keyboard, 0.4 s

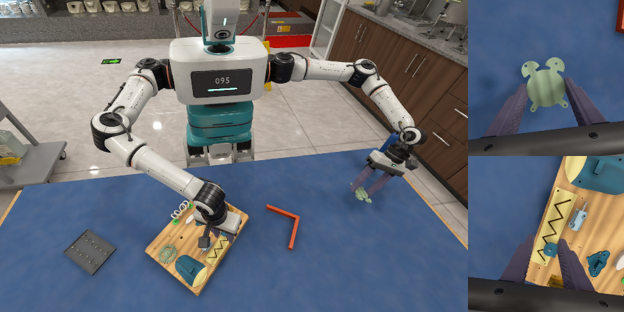R -16 698 280, 13 99 5, -92 10 38, 40. L 519 689 461, -32 92 -22, -95 -31 11, 62. Base. Camera 768, 2 73 68, 100 -2 0

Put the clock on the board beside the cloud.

R> d14 r29 w16 i1 q24 l18 x6 L> a93 r26 s19 k11 e5 j13 x10
